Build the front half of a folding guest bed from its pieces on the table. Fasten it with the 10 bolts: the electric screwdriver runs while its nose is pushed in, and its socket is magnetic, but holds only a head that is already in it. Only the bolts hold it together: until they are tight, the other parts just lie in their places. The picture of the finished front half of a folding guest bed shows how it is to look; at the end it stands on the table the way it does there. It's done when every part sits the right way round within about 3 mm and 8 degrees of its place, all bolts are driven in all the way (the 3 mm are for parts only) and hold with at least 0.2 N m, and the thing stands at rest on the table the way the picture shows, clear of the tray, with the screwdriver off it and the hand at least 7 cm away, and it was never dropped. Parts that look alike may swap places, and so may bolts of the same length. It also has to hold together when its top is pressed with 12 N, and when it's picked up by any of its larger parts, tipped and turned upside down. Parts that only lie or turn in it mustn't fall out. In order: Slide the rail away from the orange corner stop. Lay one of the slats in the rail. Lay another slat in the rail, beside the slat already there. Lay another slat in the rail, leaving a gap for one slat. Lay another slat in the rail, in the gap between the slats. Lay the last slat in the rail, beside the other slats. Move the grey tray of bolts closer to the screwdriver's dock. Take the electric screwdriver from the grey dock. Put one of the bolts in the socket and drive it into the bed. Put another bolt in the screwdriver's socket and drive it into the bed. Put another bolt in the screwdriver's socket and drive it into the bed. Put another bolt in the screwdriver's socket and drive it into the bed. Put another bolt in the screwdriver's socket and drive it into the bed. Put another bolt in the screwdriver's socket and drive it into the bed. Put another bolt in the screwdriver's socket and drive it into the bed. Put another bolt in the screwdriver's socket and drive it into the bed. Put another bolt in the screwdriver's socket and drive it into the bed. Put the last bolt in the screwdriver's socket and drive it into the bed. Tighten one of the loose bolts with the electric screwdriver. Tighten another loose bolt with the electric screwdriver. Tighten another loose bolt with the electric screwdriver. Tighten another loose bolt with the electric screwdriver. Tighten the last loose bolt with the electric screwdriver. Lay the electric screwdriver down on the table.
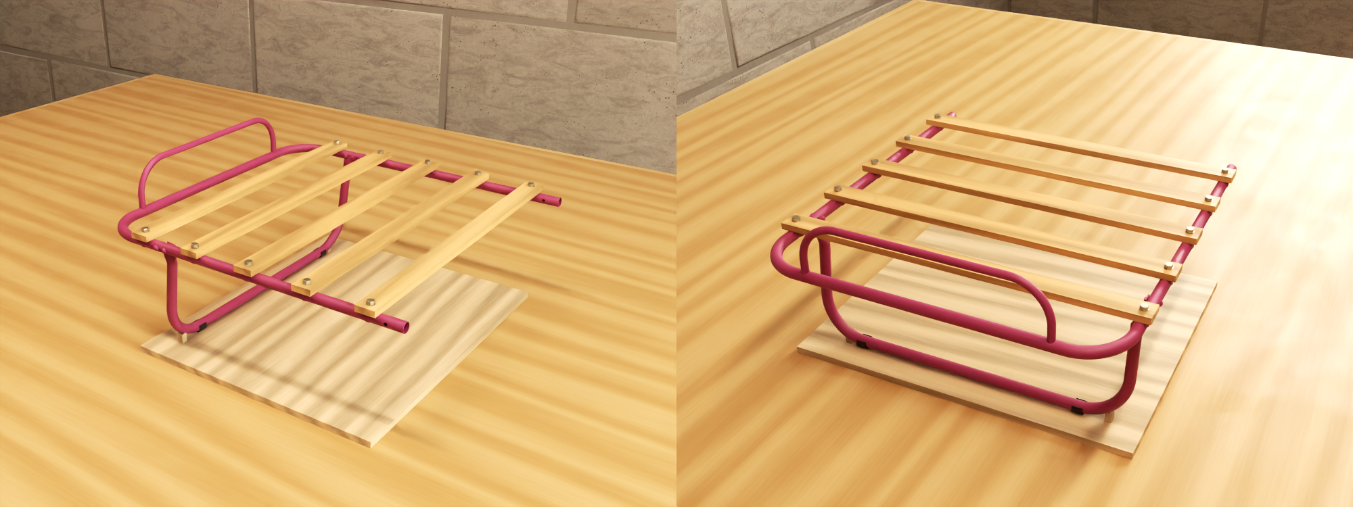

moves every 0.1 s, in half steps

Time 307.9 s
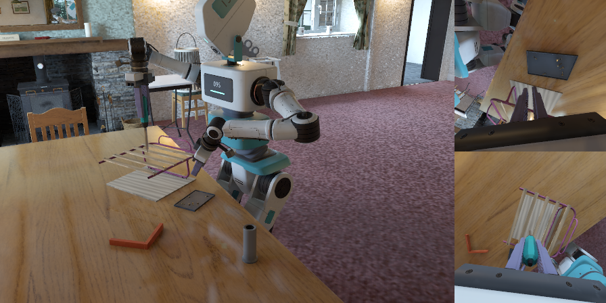C520 R411604633500600500540500591028e402550705 L464655606467583545467535412012e557593548

R408500544 L521524495486462459500
R408498544e490508544 L519522493485460461500
R408498544 L519522493483460464500
R410498543 L522522493482458466500
R413500543 L523522491480456469500e438494499
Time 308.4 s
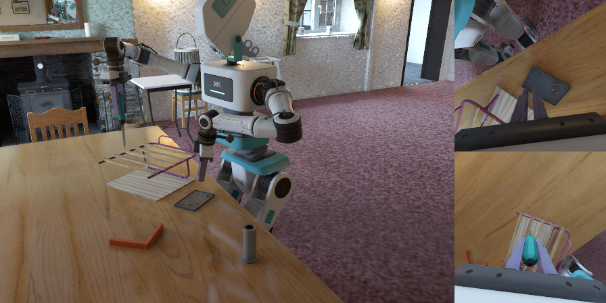C520 R385604645500600500541500591028e398554716 L469662604485596522514524404012e543593546

R424504538 L520520492479456471500
R438510528 L519520493476458474500
R464518514 L516526494480464479500
R487522505 L513534495484472484500
R500514500 L509536497491484492500
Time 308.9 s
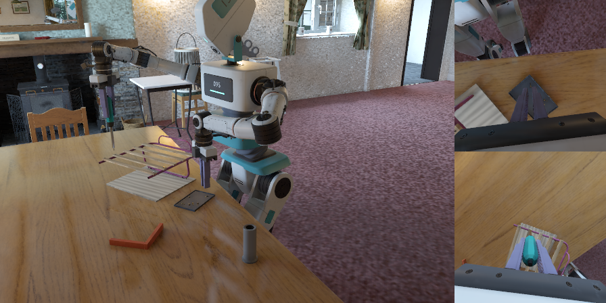C520 R374608650500600500540500591028e397558720 L474669602501600501547501412012e527594548

L503530499497494498500
L500516500
hold
R500498500 L502500501
hold
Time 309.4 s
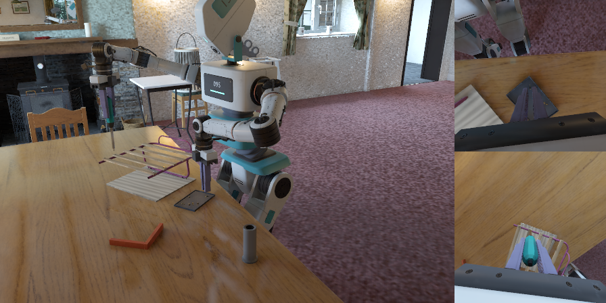C520 R374608650499600500541500591028e397558720 L474672602501600500548500413012e526596549

L500500500
hold
hold
hold
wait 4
R503502499
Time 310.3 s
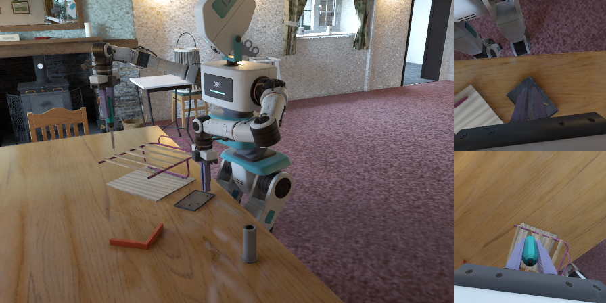C520 R374608650499600500541500591028e397558720 L474672602501600501548500413012e526596549

R507508497
R508512498
R506510499
R503506499
R500504500
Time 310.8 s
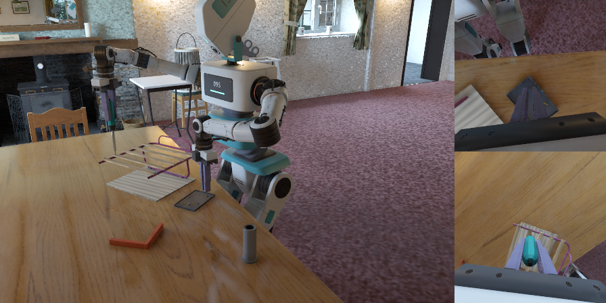C520 R375611649499600500541500591028e396559721 L474672602501600501548500413012e526596549

R499502502
R499502502
R500502500
R500504500
R500504500
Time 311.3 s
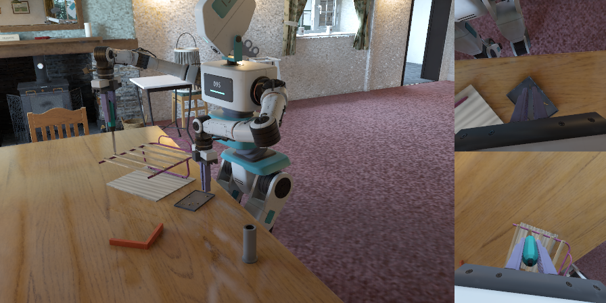C520 R375613650500600500541500591028e396559721 L474672602501600501548500413012e526596549

hold
hold
hold
hold
hold
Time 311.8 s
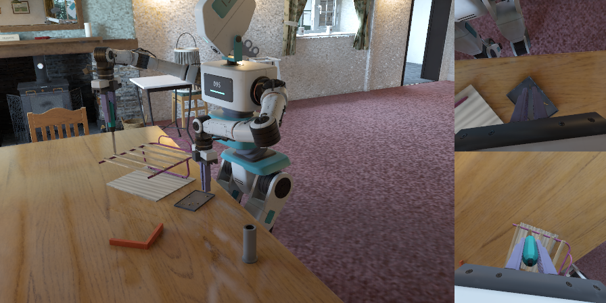C520 R375613650500600500541500591028e396560721 L474672602501600501548500413012e526596549

hold
hold
hold
hold
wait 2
L500502500
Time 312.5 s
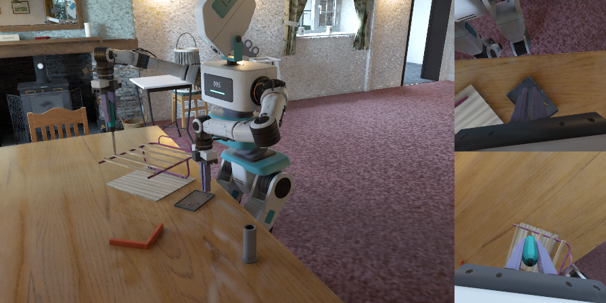C520 R375613650500600500541500591028e396560721 L474672602501600501548500413012e526596549

R500504500 L498510499
R500508500 L495522497
R498506499 L493526496
R495500497 L495524497
R501500496 L497520498
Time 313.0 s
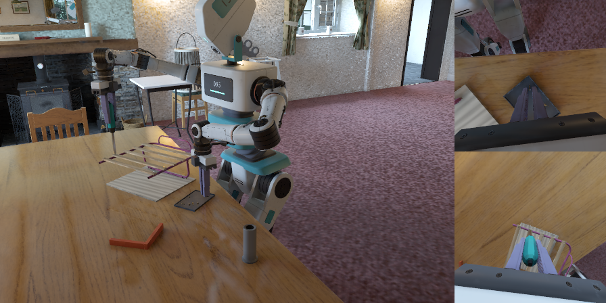C520 R375614649500600500541500591028e396560721 L473678601501600501548500413012e525598549

R509500497 L498516499500502500488
R509500501
R503500509
R496500507 L500500500
R493500500
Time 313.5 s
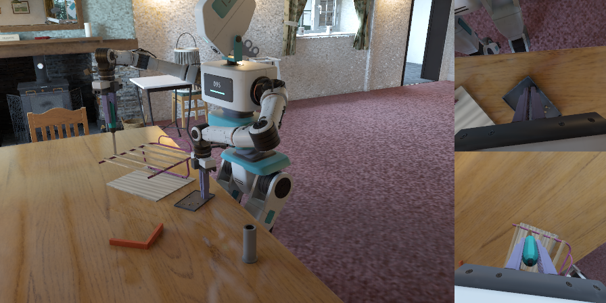C520 R375614650499600499541501591028e396560722 L473680601501600501548500412006e525599549

R497498493
R503498492 L500500500
R507500497 L494500501
R507500504 L488498504
R501500506 L485498504
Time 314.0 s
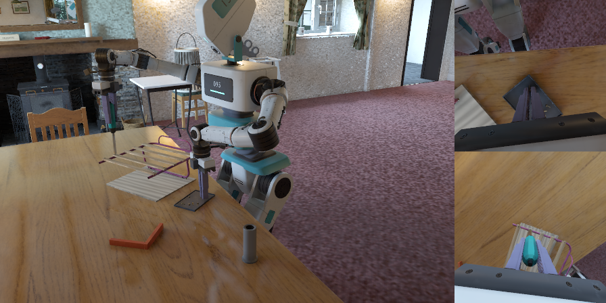C520 R376614649498600500541500591028e396560721 L471680602501600501548500412006e524600550

R495500504 L488498504499500502514
R496500499 L492500502499500502506
R501500496
R504500498 L500500500
R506500502
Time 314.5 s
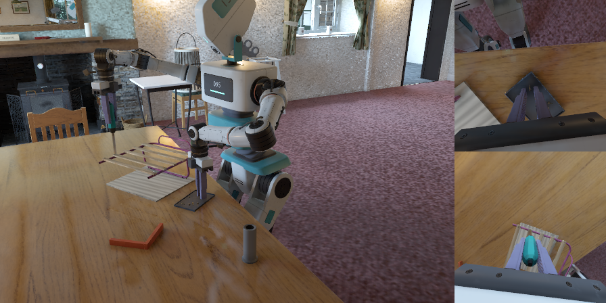C520 R375614649499600500541500591028e396560721 L470679602500600500548500412014e522600550

R503500502
R497498501 L500498500
L502490501
L503478502
L514472507
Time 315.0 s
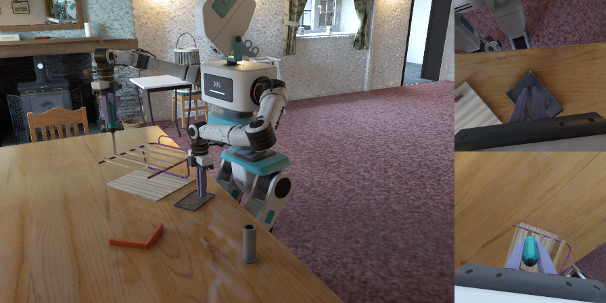C520 R375614649499600500541500591028e396560721 L470677602500600500548500412012e522599550

L525474512500500500503e508482496
L525480512
L519488511
L510494507
L503498502501500498494
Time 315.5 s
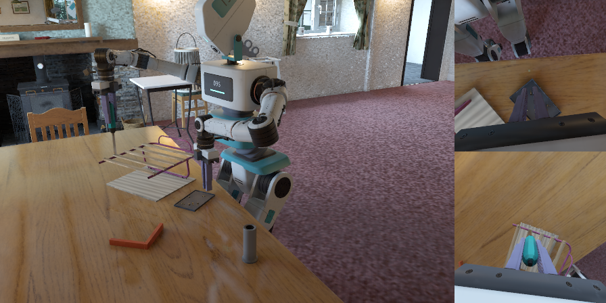C520 R375614649499600500541500591028e396560721 L475672605500600500548500412015e524596549

L500500500
hold
L500500500500500500504
hold
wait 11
R500500500 L498506499500498500500
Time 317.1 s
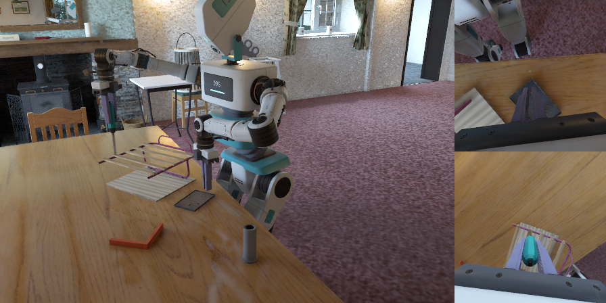C520 R375614649499600500541500591028e396560721 L475672605501600500548500412009e524596549

R500502500 L492518497500496500500
L492526497500494500500
R496502499 L495526497
R497502498 L497522498
R504502498 L498520499
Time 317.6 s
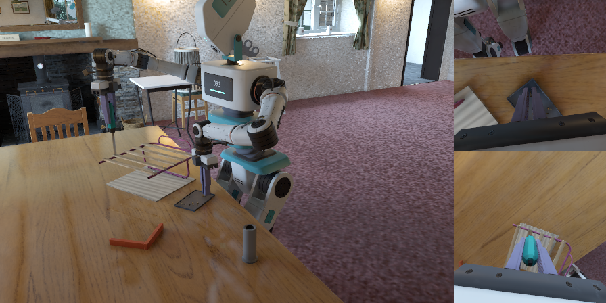C520 R375614649500600500541500591028e396560721 L474678605501600500551500414009e524599550

R507502500 L500514500499498502491
R504502505 L500506500
R498502506
R493502503
R495502497
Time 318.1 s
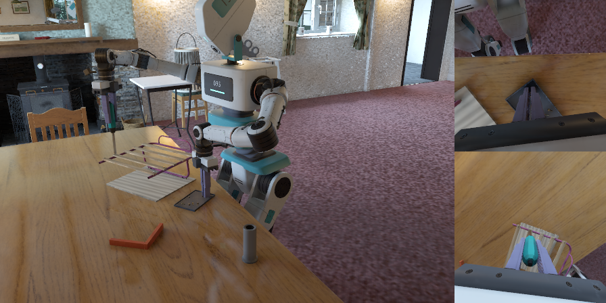C520 R375614650500600499541501591028e396560722 L474680604500600500551500414002e524600550

R502502494
R506504495
R506504502
R501502506
R497502505
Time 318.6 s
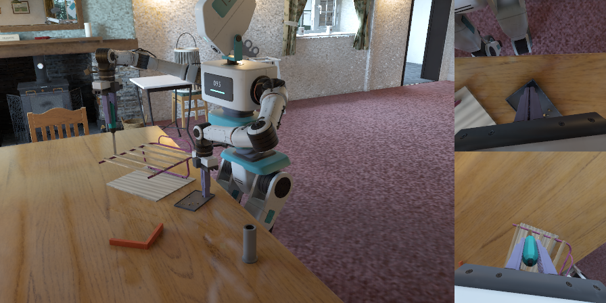C520 R376614650499600499541501591028e396560722 L474680604500600500551500414002e524600550

R496504499
R498504496
R502504494
R504502498
R503502502
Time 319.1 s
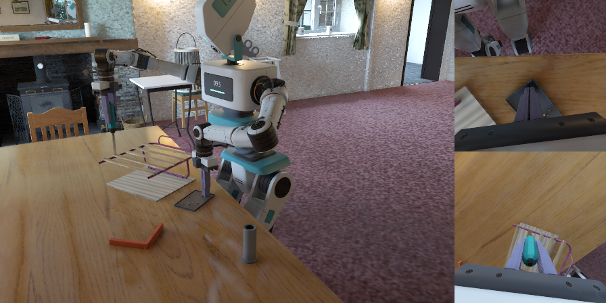C520 R375614649499600500541500591028e396560721 L474680604500600500551500414002e524600550

R501502503
R499502502
hold
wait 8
R500504500
R500510500
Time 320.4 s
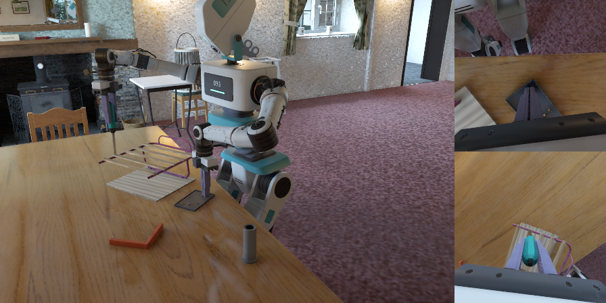C520 R375614650499600500541501591028e396560722 L474680604500600500551500414002e524600550

R500514500
hold
hold
R500508500
hold
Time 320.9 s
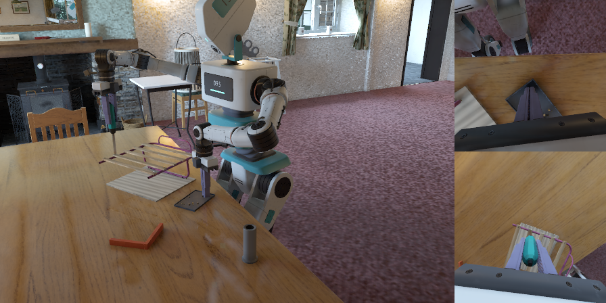C520 R375615650499600500541501591028e396561722 L474680604500600500551500414002e524600550

hold
hold
R500508500
hold
hold
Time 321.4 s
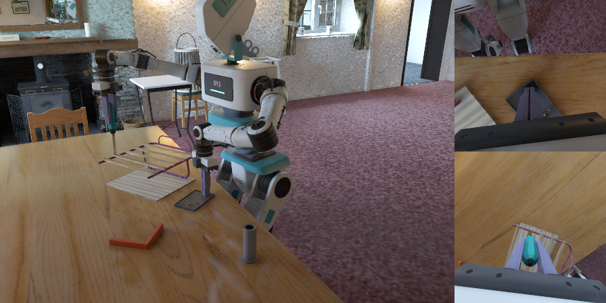C520 R375615650499600500541501591028e396561721 L474680604500600500551500414002e524600550

R500506500
R500500500
R500496500
hold
R500500500
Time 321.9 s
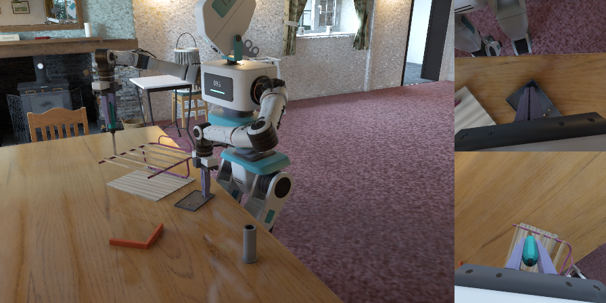C520 R375614650499600500541501591028e396561721 L474680604500600500551500414002e524600550

hold
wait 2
R500504500 L500494500
R500512500e503498499 L502478501
R500516500 L497462501505506503500
R500512500 L491454503512516508500
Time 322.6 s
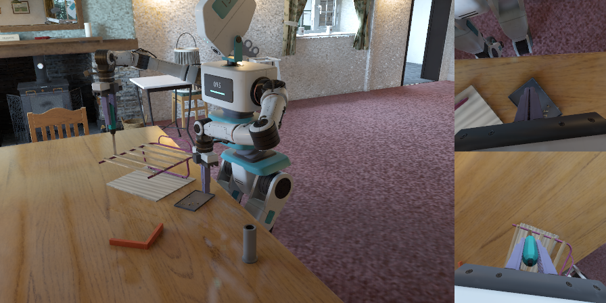C520 R375615650499600500541501591028e396560721 L473674605498600503548503412002e525599549

L484458506519526515500e545472487
L482470509524534521500
R500512500 L478478511527538528500
L478482511525538531500
L476480510524536533500
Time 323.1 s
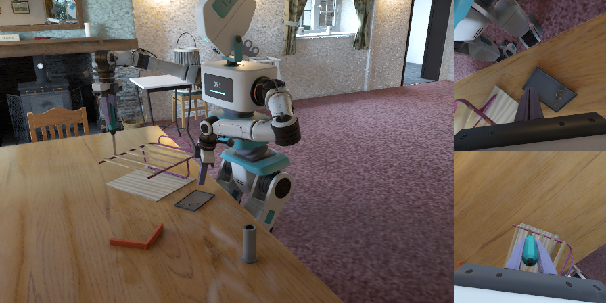C520 R375616649499600500541500591028e396560721 L468666608480594528513531406002e541595547

L476480510522536535500
R499512502 L477480509520534538500
L477480509517534538500
R500512500 L479480510516532540500
R500512500 L479478510516530544500
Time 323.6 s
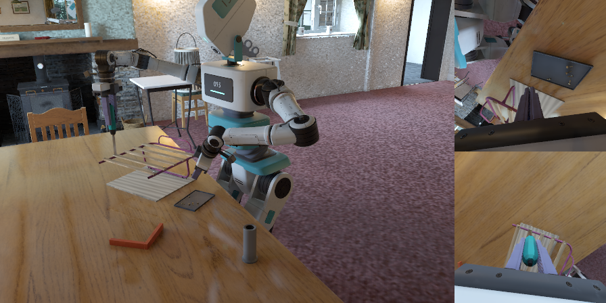C520 R375616650499600500541501591028e396560722 L462660611461575553470544415002e556596548

L480476508515528546500
R500512500 L480476508512528547500
L480476508511526548500
R500514500 L480476508511522548500
L479474505510518550500
